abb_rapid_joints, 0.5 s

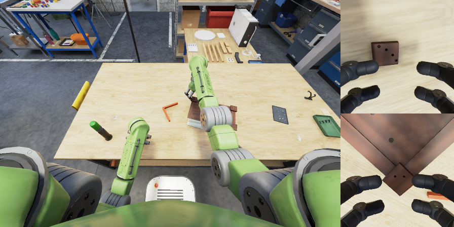R joints -6 31 46 25 39 -127 -68, 647 -165 152, 2 -11 -99, -46 88 -11, 34, tips 18 -25 130, 18 25 130, -18 26 130, -18 -25 130. L joints -12 -32 38 105 32 -133 -43, 377 203 48, 15 24 -96, 14 96 26, 44, tips 18 30 131, 18 -30 131, -18 -30 131, -18 31 131. Torso joints 696. Base. Camera 104 1 769, 55 0 -84, 1 -100 0
T_ROB_R: MoveAbsJ [-6.1,30.8,46.0,25.4,38.6,-127.0,-67.8], vmax, fine, tool0;
T_ROB_R: g_MoveTo 34.4;
T_ROB_R: Set_thumb [18.1,-25.4,130.2];
T_ROB_R: Set_index [18.4,25.1,129.9];
T_ROB_R: Set_middle [-18.4,25.9,130.3];
T_ROB_R: Set_ring [-18.4,-25.1,130.3];
T_ROB_L: MoveAbsJ [-12.4,-31.8,37.6,105.1,32.3,-132.5,-43.0], vmax, fine, tool0;
T_ROB_L: g_MoveTo 44.3;
T_ROB_L: Set_thumb [18.4,30.2,130.7];
T_ROB_L: Set_index [18.4,-30.1,130.9];
T_ROB_L: Set_middle [-18.4,-29.9,131.0];
T_ROB_L: Set_ring [-18.4,30.8,131.0];
Set_torso [695.5];
Set_base [0.0,0.0,0.0];

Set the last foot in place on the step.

T_ROB_R: g_MoveTo 34.6;
T_ROB_R: Set_thumb [18.1,-25.3,130.2];
T_ROB_R: Set_index [18.4,25.3,130.0];
T_ROB_R: Set_middle [-18.4,25.2,130.1];
T_ROB_R: Set_ring [-18.4,-24.5,130.2];
T_ROB_L: MoveAbsJ [-16.4,-28.7,35.2,103.6,31.5,-140.1,-82.5], vmax, fine, tool0;
T_ROB_L: g_MoveTo 43.9;
T_ROB_L: Set_index [18.4,-30.2,130.8];
T_ROB_L: Set_middle [-18.4,-30.0,131.0];
T_ROB_L: Set_ring [-18.4,30.9,130.9];
Set_base [0.0,0.1,0.0];
